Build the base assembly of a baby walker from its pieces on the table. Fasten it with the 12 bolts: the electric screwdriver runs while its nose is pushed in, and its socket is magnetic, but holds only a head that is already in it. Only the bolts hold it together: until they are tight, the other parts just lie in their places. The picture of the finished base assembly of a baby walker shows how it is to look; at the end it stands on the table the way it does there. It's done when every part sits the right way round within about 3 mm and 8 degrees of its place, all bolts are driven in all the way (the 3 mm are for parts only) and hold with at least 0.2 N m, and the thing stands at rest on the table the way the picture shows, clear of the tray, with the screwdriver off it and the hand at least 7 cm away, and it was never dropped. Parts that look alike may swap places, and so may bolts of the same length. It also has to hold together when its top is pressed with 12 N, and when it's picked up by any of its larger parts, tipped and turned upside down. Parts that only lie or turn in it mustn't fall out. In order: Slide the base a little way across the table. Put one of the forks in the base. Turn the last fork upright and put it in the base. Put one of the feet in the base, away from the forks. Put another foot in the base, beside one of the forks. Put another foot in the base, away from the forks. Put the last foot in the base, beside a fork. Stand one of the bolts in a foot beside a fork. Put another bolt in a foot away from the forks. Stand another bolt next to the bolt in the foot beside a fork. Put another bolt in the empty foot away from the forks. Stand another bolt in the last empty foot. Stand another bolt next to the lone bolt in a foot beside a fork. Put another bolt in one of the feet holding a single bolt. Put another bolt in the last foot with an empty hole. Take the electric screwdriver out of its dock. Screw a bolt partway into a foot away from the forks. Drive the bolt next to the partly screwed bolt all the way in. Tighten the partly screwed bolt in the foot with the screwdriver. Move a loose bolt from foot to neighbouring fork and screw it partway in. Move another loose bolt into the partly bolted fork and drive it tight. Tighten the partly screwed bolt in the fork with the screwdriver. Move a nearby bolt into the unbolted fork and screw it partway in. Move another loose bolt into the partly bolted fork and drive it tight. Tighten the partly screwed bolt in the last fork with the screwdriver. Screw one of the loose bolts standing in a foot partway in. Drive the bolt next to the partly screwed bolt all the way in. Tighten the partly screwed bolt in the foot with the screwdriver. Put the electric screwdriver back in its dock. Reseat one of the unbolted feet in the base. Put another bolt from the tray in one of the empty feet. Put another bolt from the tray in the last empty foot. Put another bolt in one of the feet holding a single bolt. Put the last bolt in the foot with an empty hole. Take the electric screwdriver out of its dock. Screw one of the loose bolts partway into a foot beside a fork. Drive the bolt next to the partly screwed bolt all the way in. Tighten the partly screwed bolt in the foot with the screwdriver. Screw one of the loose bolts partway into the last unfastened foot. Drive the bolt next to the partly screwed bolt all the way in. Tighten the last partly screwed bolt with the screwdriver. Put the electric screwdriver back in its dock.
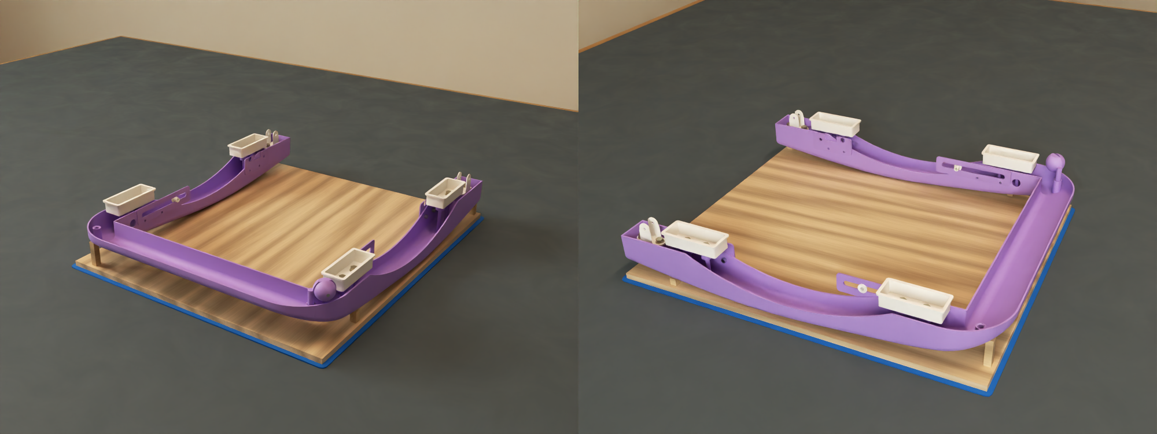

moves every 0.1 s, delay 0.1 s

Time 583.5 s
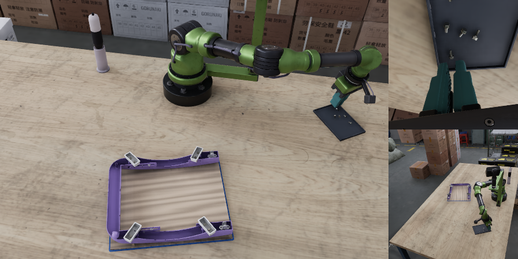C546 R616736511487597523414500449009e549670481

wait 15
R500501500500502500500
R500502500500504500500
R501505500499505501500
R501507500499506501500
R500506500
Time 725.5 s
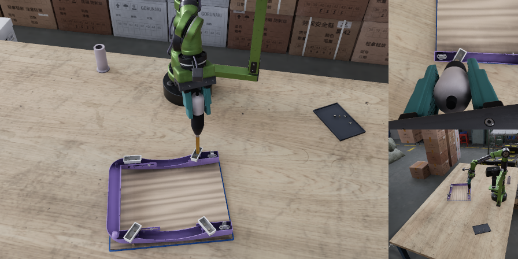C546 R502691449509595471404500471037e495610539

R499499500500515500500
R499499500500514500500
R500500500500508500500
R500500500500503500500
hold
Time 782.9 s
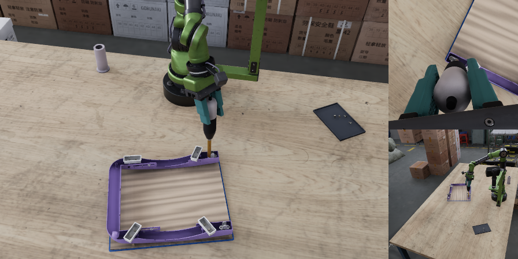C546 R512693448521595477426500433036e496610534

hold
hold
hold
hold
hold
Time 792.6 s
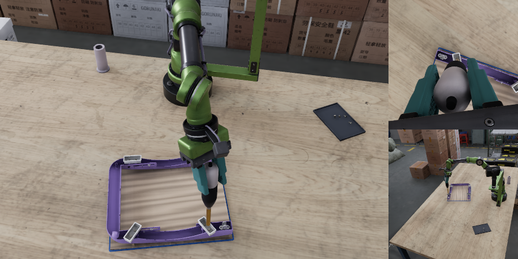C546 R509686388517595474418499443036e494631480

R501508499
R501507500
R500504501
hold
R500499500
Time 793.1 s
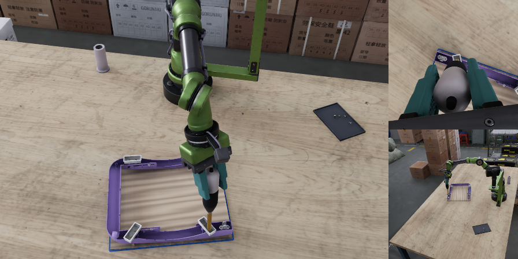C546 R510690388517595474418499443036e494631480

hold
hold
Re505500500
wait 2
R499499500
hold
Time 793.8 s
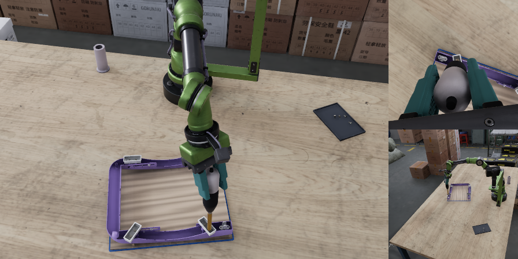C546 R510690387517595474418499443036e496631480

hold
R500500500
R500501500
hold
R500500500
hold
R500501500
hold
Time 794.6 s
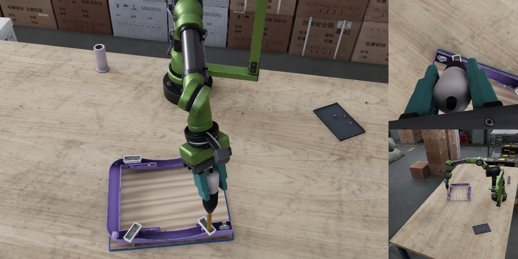C546 R510690387517595474418499443036e496631480

hold
Re506500501
hold
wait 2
R500501501
hold
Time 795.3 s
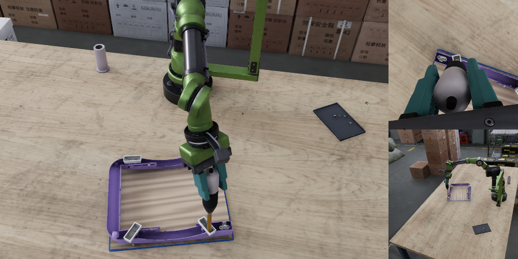C546 R510690387517595474418499443036e497631480

R500501501
R500501501
hold
R500500500
hold
R500500499500499500500
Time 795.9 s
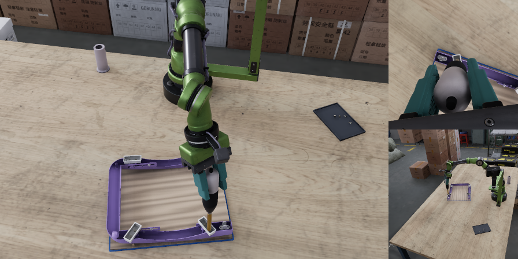C546 R510690388517595473418499443036e497630481

R500500499500494500500
R500500500500488500500
R500500501500485500500
R501500501500485500500
R501500501500485500500
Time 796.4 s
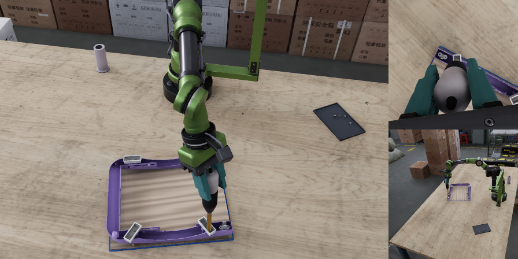C546 R510690388522595477429499429036e495632479

R500500501500485500500
R500500501500485500500
R500500501500486500500
R500500501500486500500
R500500500500487500500
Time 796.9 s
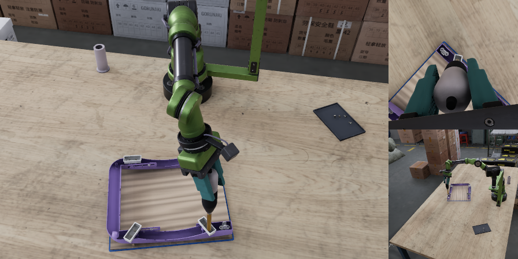C546 R510690388527595484452499413036e493635476

R500500500500492500500
R500501500500497500500
hold
hold
hold
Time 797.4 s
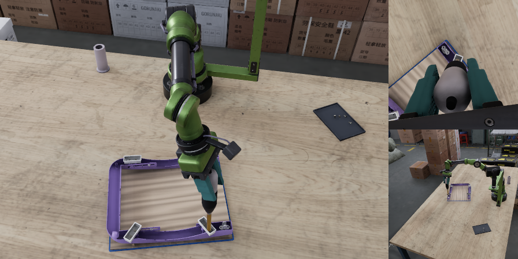C546 R510690388529595487461499408036e492637474

hold
Re509499501
hold
hold
R501501499500505500500
R502501497500512500500
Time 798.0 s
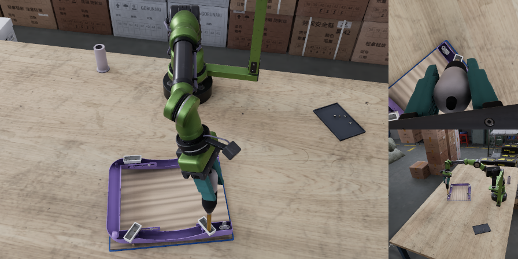C546 R510690388529595486460499408036e494637474

R500501499500515500500
R497501501499515500500
R498500501500515500500
R501500500500515500500
R500501498500514501500
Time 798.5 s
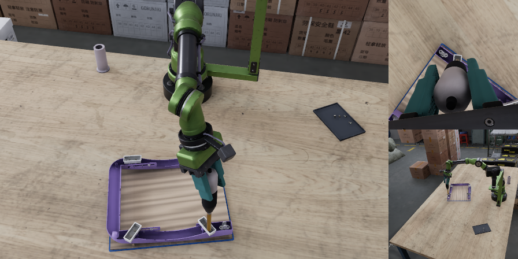C546 R510691388524595479437499423036e496633478

R498499496500514500500
R498499497500515500500
R500499499499515500500
R501499500499515501500
R500499499500515500500
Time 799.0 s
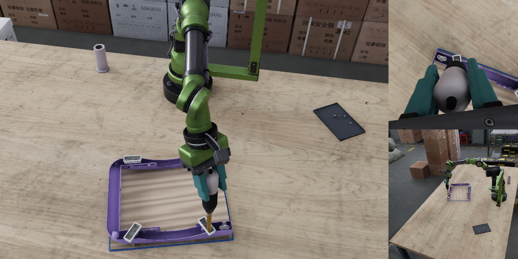C546 R510691387517595474418499443036e500631480

R499499499500514500500
R499499499500514500500
R499499499500515500500
R500499499499515500500
R500499500499515500500
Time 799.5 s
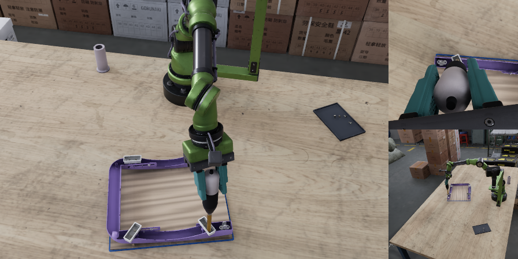C546 R509691387509595470405499468036e504630482

R499499499500515500500
R499499499500514500500
R499499500500513500500
R500500500500509500500
hold
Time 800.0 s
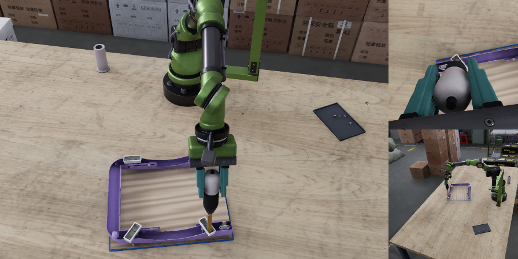C546 R509691387501595469400499494036e508630482

R500500500
hold
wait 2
Re509502501
hold
hold
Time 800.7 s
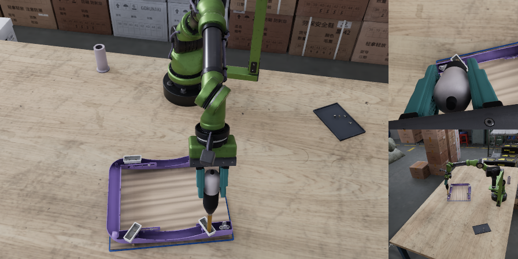C546 R509691387501595469400499495036e510631482

hold
R500498500
R500494500
R500487500
R500481500500499500500
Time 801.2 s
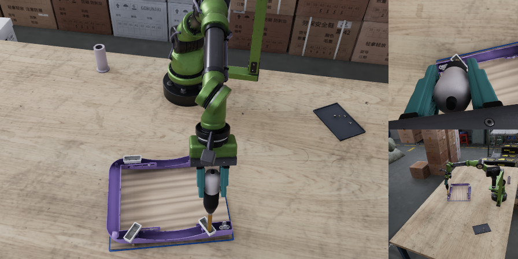C546 R509690387501595469400499495036e510631482

R501483501500496500500
R503489501499493500500
R505495502500489500500
R506497503500485500500
R507498504500483500500
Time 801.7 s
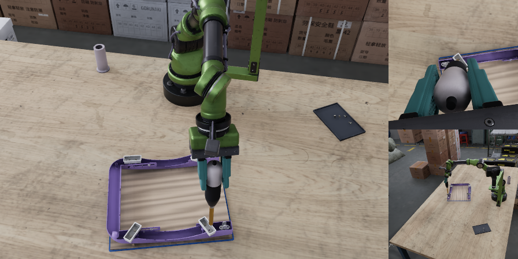C546 R510684387504595469401499485036e509630483

R508499505500482499500
R508500505501481499500
R507499504501481500500
R507499503500483500500
R506500503500485499500
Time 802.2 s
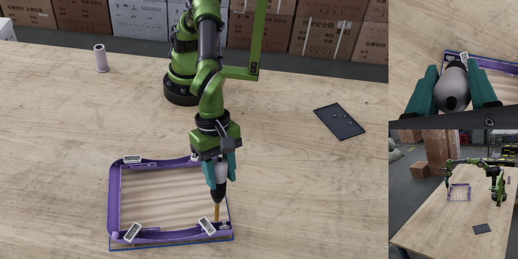C546 R514684389514595473412500452036e506629483

R505501503500488499500
R503503502500492500500
R502504501
R501504500
R500503500
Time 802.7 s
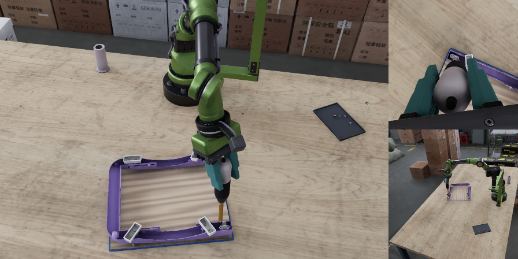C546 R517685391520595476423500437036e504630482

hold
hold
hold
hold
R500498501500499500500
hold
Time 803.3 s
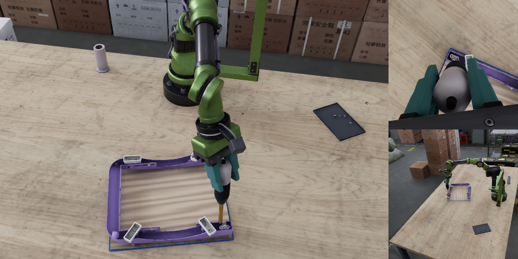C546 R517686391520595476423500437036e504630482

R500499500
hold
hold
hold
hold
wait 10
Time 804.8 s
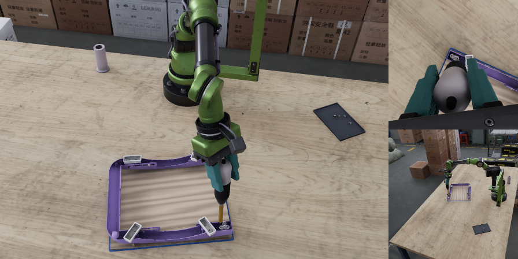C546 R517686391520595476423500436036e504630482

hold
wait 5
R500500500
R501501500
R501504500
R501506500
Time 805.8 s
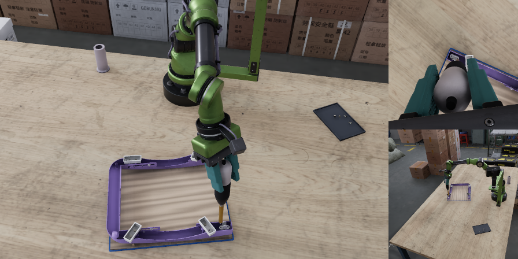C546 R517687391520595476423500436036e504630482

R501507500499499500500
R501505500
R500503500500500500500
hold
hold
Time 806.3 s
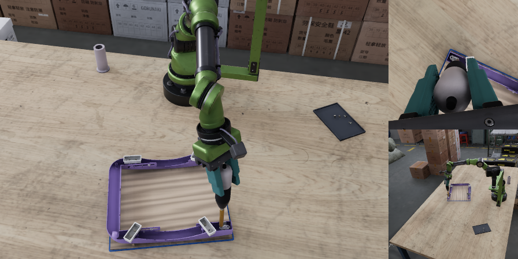C546 R517690390520595476424500436036e504630482

hold
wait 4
R499498498501501499500
hold
hold
hold
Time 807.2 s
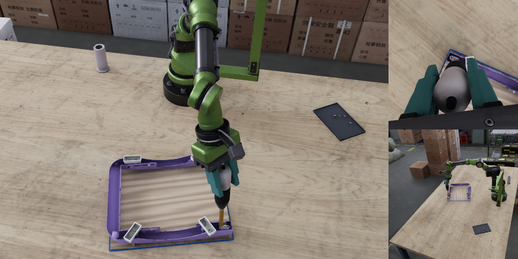C546 R517690390521595476423501436036e504631481

hold
hold
hold
hold
R500500500
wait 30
R500500500
R500501500
R500501501
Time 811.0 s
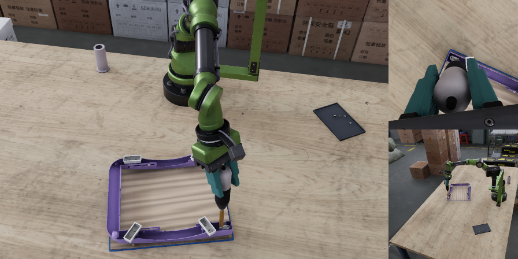C546 R517690390521595476423501436036e504631481

R500501501
R500500500
hold
hold
hold
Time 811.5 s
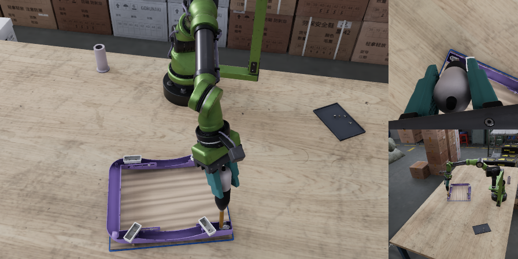C546 R517691390521595476423501436036e504631481

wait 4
R500499500
hold
R501500499
hold
R500500500
R500500500
R500500500
